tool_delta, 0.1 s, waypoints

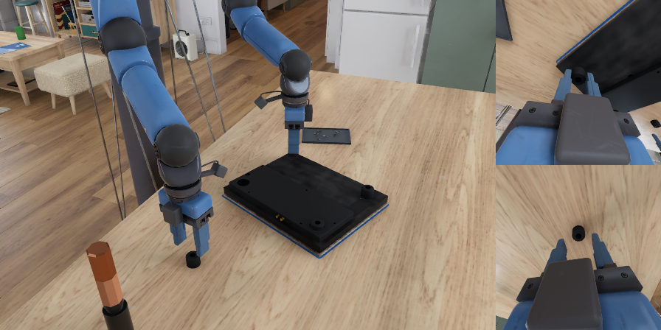R -135 580 654, 0 100 0, -82 0 58, 50. L 103 565 1013, 0 100 0, -9 0 -100, 28. Base. Camera 638, -2 52 85, 100 4 0

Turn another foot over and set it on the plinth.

L500500506500500500472 B500500500
